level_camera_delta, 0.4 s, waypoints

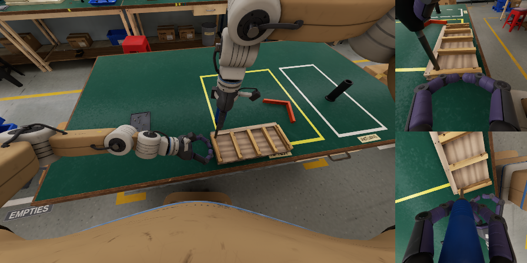R 77 366 282, -1 100 1, -18 1 -98, 24, tips 0 -19 146, 0 22 146. L 56 465 219, 87 47 16, 18 0 -98, 4, tips 0 10 130, 0 -10 131. Base. Head 0 57. Camera 515, 0 84 54, 100 0 0

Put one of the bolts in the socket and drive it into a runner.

R500500499500500499485t500527486i500460478 L500500500t500500500i500500500
